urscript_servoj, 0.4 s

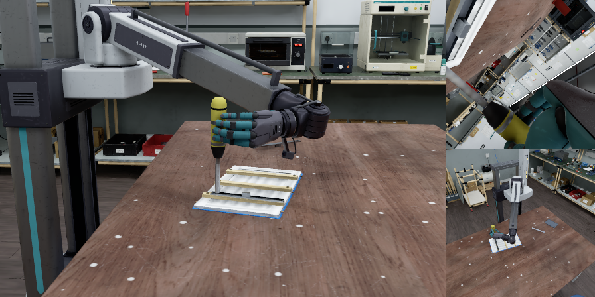R joints 36 74 293 -84 -111 14, 439 -533 919, -100 9 4, -9 -100 -5, 28, tips 15 22 122, 21 65 123, 5 65 123, -12 65 120, -27 61 108. Torso joints 645. Base. Camera 533 -1573 1165, -8 96 -26, 100 8 0
servoj([0.6330, 1.2923, 0.293, -1.4651, -1.9373, 0.2383])
rq_move(178)
set_thumb([0.015, 0.022, 0.122])
set_index([0.021, 0.065, 0.123])
set_middle([0.005, 0.065, 0.123])
set_ring([-0.012, 0.065, 0.120])
set_little([-0.027, 0.061, 0.108])
set_torso([0.645])
set_base([0.000, 0.000, 0.0000])

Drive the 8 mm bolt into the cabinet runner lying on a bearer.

servoj([0.6339, 1.2945, 0.292, -1.4661, -1.9367, 0.2350])
rq_move(218)
set_thumb([0.017, 0.049, 0.113])
set_index([0.020, 0.051, 0.120])
set_middle([0.004, 0.058, 0.120])
set_ring([-0.012, 0.062, 0.119])
set_little([-0.028, 0.060, 0.108])
